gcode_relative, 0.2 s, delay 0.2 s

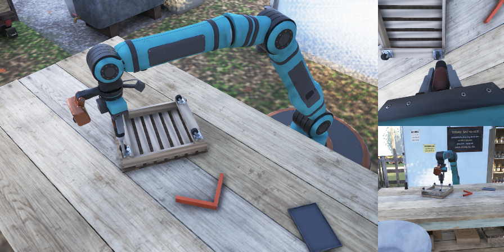R 877 -299 197, 0 0 -100, 27 96 0, 30. Base. Camera 1260 389 889, -52 -52 -68, -69 72 -1

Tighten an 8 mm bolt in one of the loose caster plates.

G91 G1 X0.1 Y-0.1 Z-0.6 A0.0 B0.0 C0.0 S0.0
